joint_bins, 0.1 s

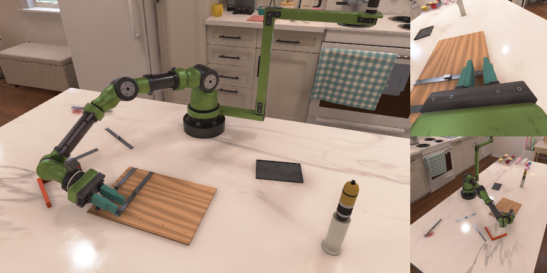R joints 37 78 21 47 2 115 16, 517 -71 40, 2 95 -32, 100 -3 -1, 23. Camera 988 351 632, -79 -28 -54, -33 95 -1

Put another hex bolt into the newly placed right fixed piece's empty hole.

128 126 128 131 129 126 128 63
